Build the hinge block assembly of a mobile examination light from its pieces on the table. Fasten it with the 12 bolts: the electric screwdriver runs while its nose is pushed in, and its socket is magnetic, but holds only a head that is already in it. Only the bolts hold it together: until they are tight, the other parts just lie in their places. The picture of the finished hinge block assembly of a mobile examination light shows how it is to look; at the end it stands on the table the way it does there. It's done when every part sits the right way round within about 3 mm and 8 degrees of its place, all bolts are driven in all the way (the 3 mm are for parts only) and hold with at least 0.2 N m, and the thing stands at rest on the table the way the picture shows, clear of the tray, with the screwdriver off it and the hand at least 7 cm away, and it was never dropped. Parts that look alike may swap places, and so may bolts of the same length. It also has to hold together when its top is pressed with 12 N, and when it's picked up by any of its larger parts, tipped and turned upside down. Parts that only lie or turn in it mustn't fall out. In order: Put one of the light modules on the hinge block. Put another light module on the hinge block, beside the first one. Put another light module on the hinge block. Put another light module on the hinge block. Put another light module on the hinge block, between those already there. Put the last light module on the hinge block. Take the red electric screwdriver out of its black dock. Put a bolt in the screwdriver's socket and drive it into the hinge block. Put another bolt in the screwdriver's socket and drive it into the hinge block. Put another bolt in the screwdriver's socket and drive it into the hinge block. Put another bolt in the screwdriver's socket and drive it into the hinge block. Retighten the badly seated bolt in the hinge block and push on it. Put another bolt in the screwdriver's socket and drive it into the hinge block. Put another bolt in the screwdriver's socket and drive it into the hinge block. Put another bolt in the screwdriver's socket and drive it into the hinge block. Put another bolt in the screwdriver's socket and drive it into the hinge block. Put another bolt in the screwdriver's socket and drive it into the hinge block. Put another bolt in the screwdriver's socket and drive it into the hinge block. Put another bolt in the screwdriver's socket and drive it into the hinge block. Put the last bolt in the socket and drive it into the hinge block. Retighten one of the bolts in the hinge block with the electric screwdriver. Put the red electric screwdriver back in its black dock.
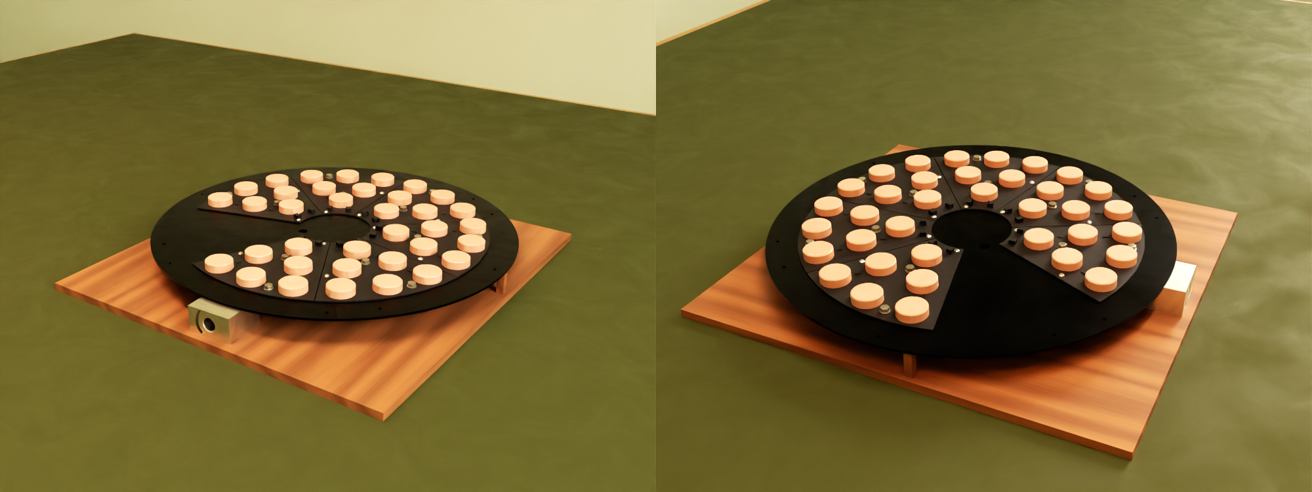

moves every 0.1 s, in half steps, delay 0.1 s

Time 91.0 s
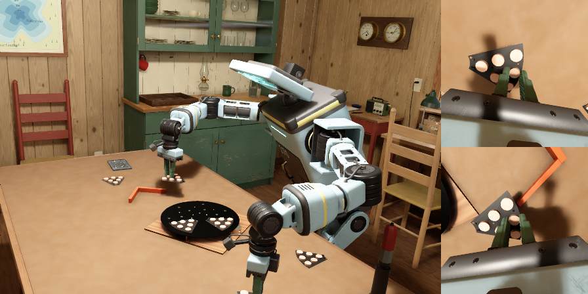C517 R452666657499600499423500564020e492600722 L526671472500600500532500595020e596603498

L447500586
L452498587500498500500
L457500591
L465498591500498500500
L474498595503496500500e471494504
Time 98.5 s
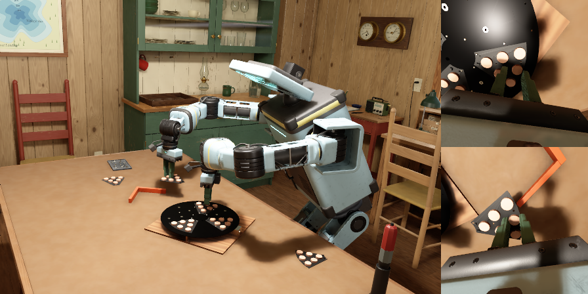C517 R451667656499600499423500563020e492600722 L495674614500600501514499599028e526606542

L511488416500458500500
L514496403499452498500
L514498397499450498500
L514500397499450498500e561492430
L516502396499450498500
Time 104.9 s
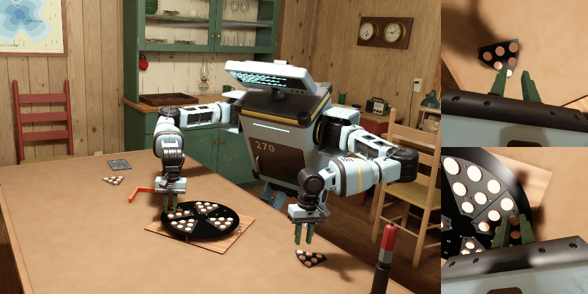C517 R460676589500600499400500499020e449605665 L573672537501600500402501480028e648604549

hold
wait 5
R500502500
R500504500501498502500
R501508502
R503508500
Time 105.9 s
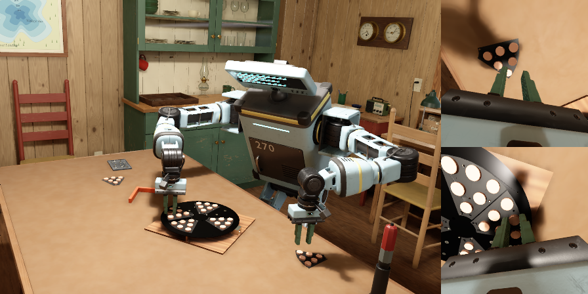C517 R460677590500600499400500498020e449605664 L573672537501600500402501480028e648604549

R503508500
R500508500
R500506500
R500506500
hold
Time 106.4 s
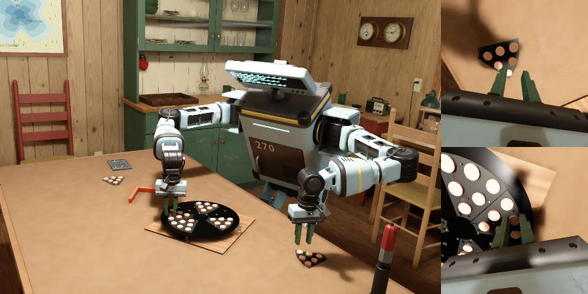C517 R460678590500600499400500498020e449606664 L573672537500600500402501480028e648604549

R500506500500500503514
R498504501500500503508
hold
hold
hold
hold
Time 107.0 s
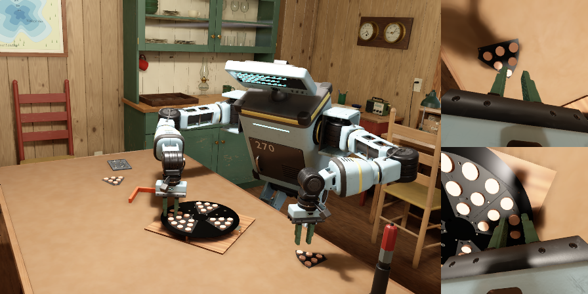C517 R460679590499600499400499498028e449606664 L573672537501600500402501480028e648604549

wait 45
R502498499
R500492500
R495482504500502500500
R488476513500506500500
R478474530500510500500
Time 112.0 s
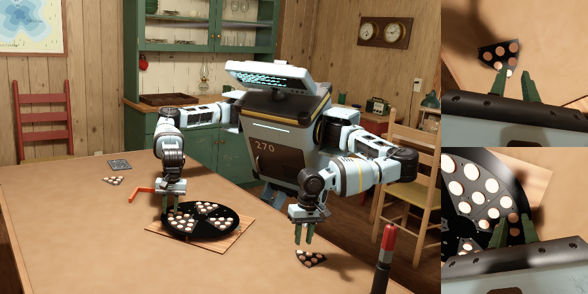C517 R459676591499600499400499500028e448604666 L573672537500600500402501480028e648604549

R466478546502516499500
R452486561500520497500
R443494574499524498500
R439498580500526500500e473490579
R439500580500526500500
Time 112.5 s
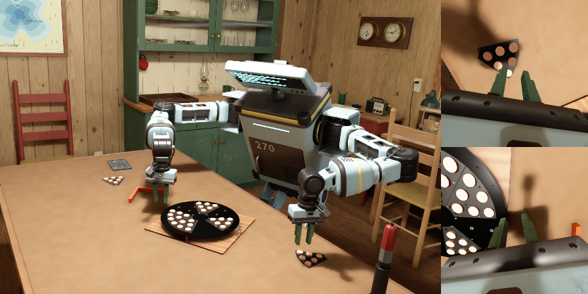C517 R446672608499600499402500520028e441602684 L573672537500600500402500480028e648604549

R440502577500526500500
R441502578502526499500
R439500580502526499500
R438500581500526500500
R438500581500528500500
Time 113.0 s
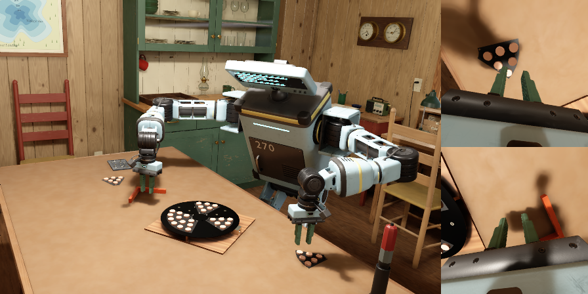C517 R429672630500600499410500544028e438602706 L573672537500600500402501480028e648603549

R438500581500528500500e501494565
R438500578503526500500
R438498578502526499500
R436498579500526500500
R438502581500526500500
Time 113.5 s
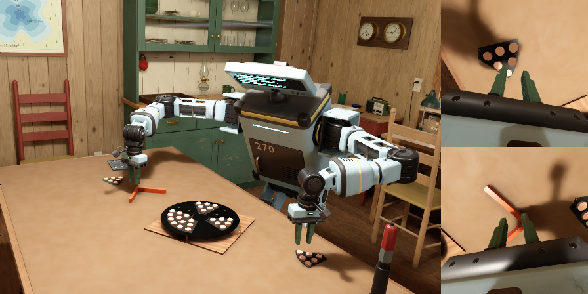C517 R412672653500600499424501565028e440602723 L573672537500600500402500480028e648604549

R439500580500526500500
R438500581501526502500e511496540
R439500580501526502500
R438500578500528500500
R439502580502528499500
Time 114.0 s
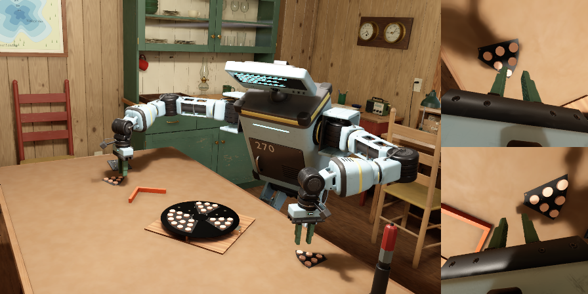C517 R395672675500600499444501583028e443602734 L573672537501600500402501480028e648604549

R443500574500524500500
R449500566500522500500
R461500553501518502500
R472500535501512502500
R483500520
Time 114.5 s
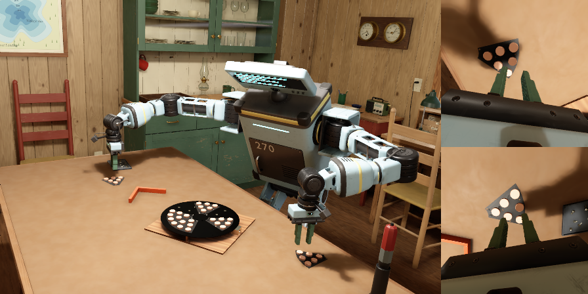C517 R383672691500600500460500592028e444603736 L573672537500600500402501480028e648604549

R494500508500502500500
hold
hold
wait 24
R500506500
R500516500
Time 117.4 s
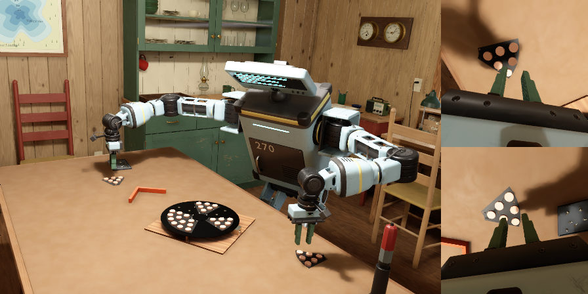C517 R382672692500600500461500592028e444603736 L573672537500600500402501480028e648604549

R499530498
R499540498
R502540499501502502500
R501534502
R501528502
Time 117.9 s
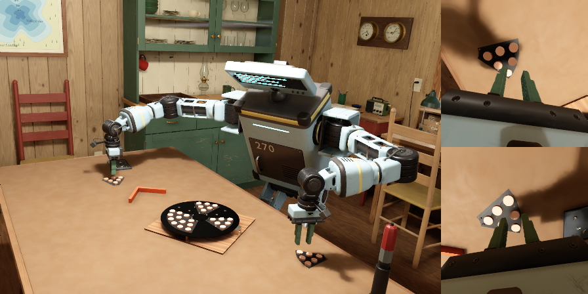C517 R382681692500600500462500592028e443605734 L573672537501600500402501480028e648604549

R500520500e499498493
R500514500
R500508500
hold
R500500500
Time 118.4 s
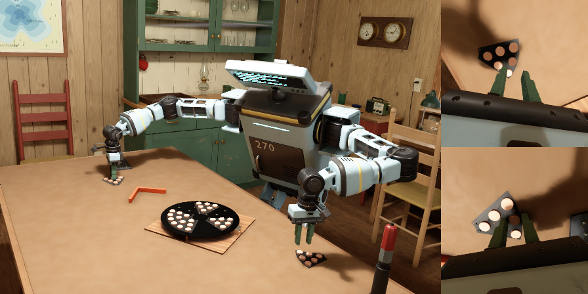C517 R382686692500600500462500592028e443605733 L573672537501600500402501480028e648603549

R500500500500500500472
hold
hold
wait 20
R500498500
R500496500
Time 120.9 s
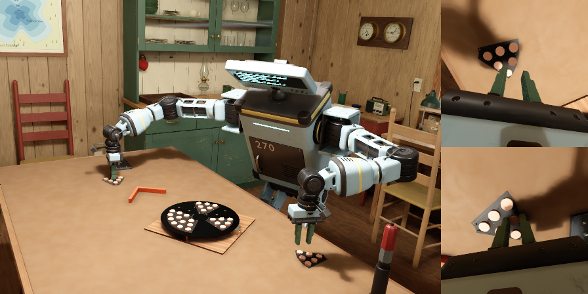C517 R382686692500600500462500592020e443605733 L573672537501600500402501480028e648603549

R500490500
R500480500
R502466496
R509454489500498500500
R521452482
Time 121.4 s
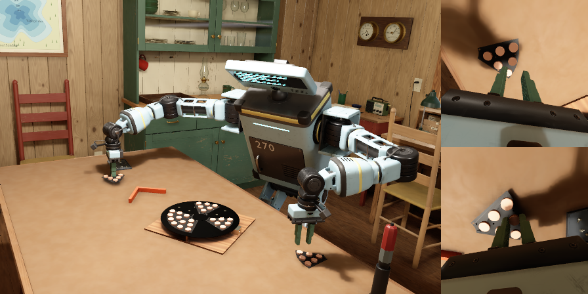C517 R383680692499600500462500592020e444603735 L573672537501600500402501480028e648603549

R536458468500496500500
R550468454500494500500
R563482445500494500500
R571492438499494498500
R574494436499494498500
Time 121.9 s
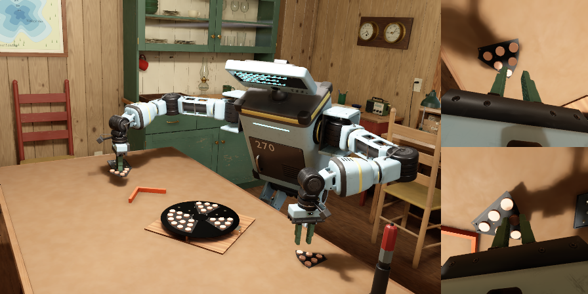C517 R396671680499600500457499590020e445602738 L573672537501600500402501480028e648603549

R575496434502494499500
R576496431502494499500e490494477
R574496430499492498500
R573496434499492498500
R574496436500494500500
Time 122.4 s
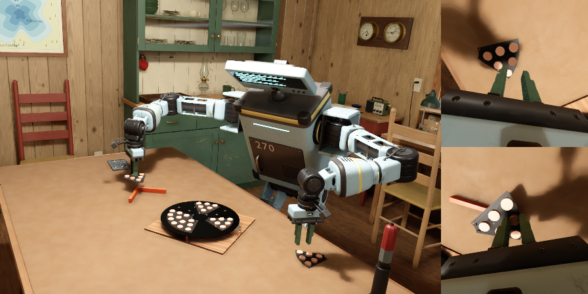C517 R416670661499600500451500587020e442601732 L573672537501600500402501480028e648604549

R575496434500494500500e487494455
R575496434500492500500
R574494433500492500500
R574496433500494500500
R575496434499494498500e492494433
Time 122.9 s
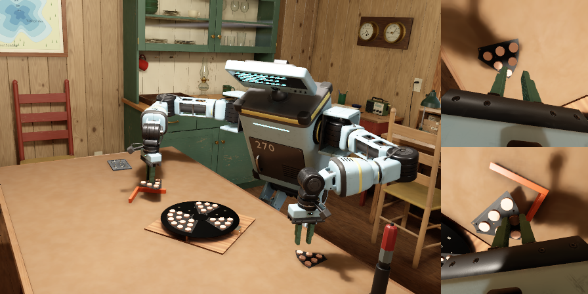C517 R437668643499600500446499584020e439600717 L573672537501600500402501480028e648603549

R575496434499492498500
R573492434500492500500
R573494434500494500500
R571496435500494500500
R568496435500494500500e513494420
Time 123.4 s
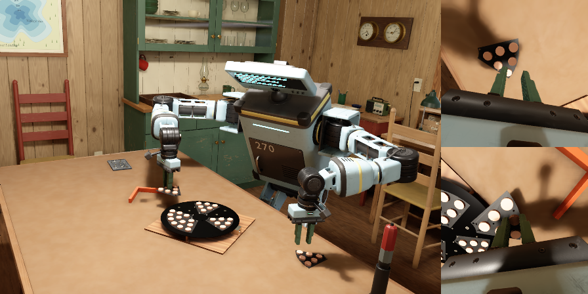C517 R457667625499600500441499581020e439600696 L573672537500600500402501480028e648604549

R560496445500494500500
R548496455499496498500
R534500473499496498500
R518496481
R509498492
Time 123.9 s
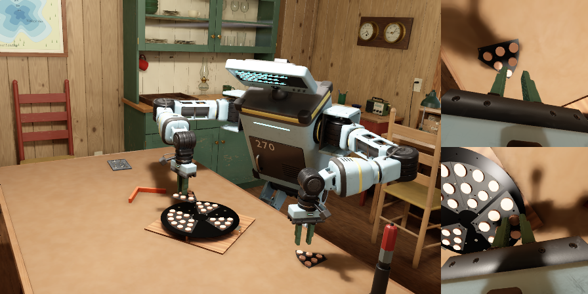C517 R470666612499600500437500578020e442599682 L573672537501600500402501480028e648603549

hold
hold
hold
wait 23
L500506500
L503516500
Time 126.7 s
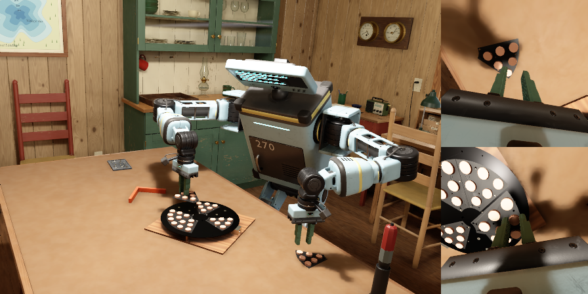C517 R471666612499600499437500578020e442599682 L573672537500600500402500480028e648603549

L504530499
L506540500
L506542500
L506538500
L502528499
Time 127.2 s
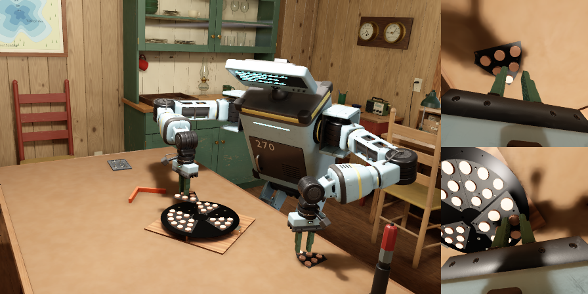C517 R471666612499600500437500578020e442599682 L575681537501600500402501479028e647607550

L500520500
L500512500
L500508500
L500504500
hold
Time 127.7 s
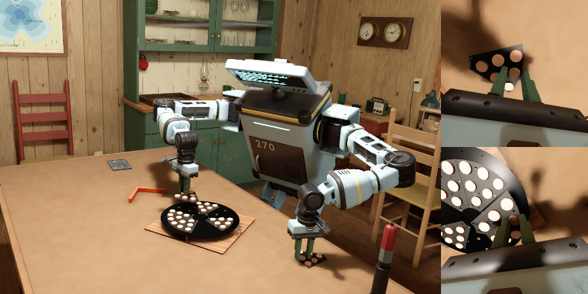C517 R471666612499600499437500578020e442599682 L575686537501600500402501480028e647608549

L500500500500500500472
hold
hold
hold
hold
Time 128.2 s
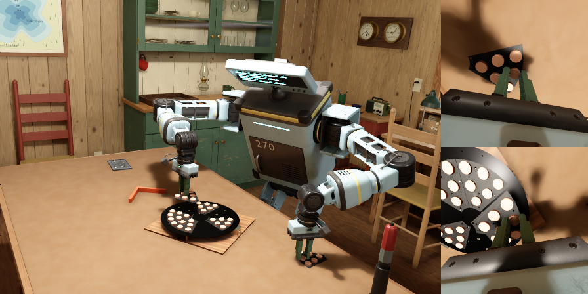C517 R471666612499600499437500578020e442599682 L575686537501600500402501480020e647608549

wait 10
L500496500
L500490500
L500478500
L498468501500502500500
L494456508500508500500
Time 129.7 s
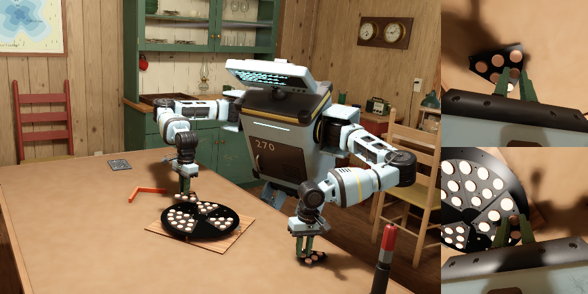C517 R471666612499600500437500578020e442599682 L575681537500600500402500480020e648607550

L486452515500518500500
L474458525500532500500e483480493
L465470536502546499500
L457484545502558499500
L451494551500566500500
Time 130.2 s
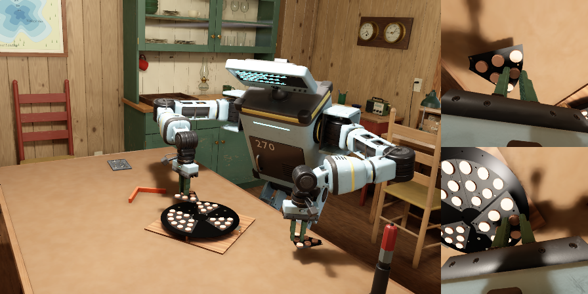C517 R471666612499600500437500578020e442599682 L567672545501600500401501516020e642603548

L451498553500568500500
L452498555500568500500e448496489
L450498555501568502500
L448496553501570502500
L448498553500570500500
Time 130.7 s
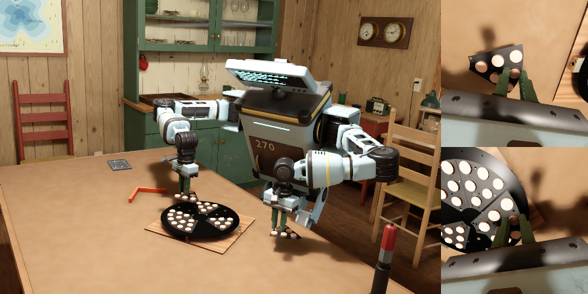C517 R471666612499600500437500578020e442599682 L553671560500600500432500573020e627603545

L450498555500568500500
L448498556500568500500e433494500
L447498554501568502500
L447498554501570502500
L448498553500570500500
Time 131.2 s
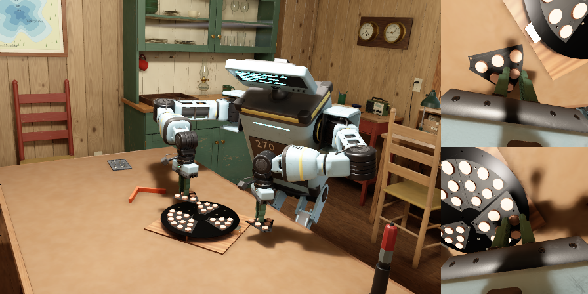C517 R471666612499600500437500578020e442599682 L539670575500600500492500600020e609603546

L448498553498568501500
L448498553500568500500
L450498552500568500500e432494519
L451498553501568502500
L451498553501570502500
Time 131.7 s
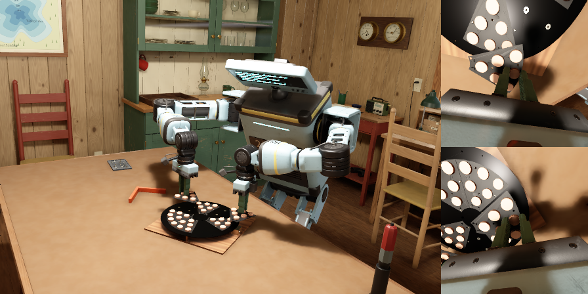C517 R471666612499600500437500578020e442599682 L525670590500600500555500584020e590603551

L453500552500566500500
L457508545500558500500
L466514537498546501500
L479520524500530503500
L488522513501518502500
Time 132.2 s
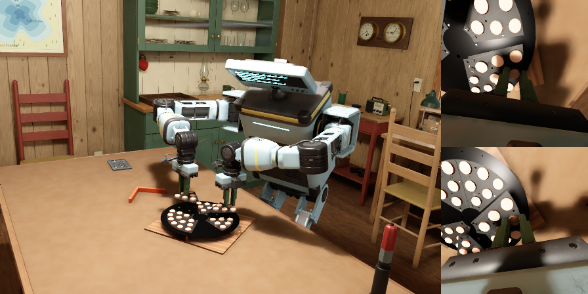C517 R471666612499600499437500578020e442599682 L514673601500600500588500548020e577605558

L495520507
L498514501500502500500
L500506500
hold
hold
hold
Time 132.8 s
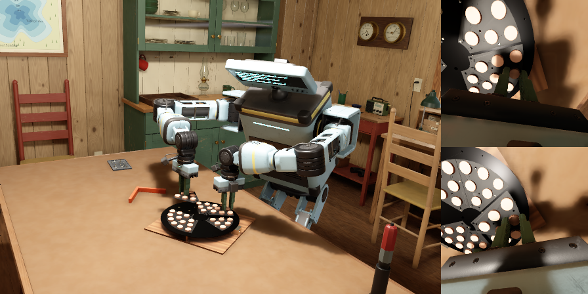C517 R471666612499600500437500578020e442599682 L514676602500600500590500545020e576607558

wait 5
L500502500
L497504500
L497508500
L498510501
L500510500
L500508500
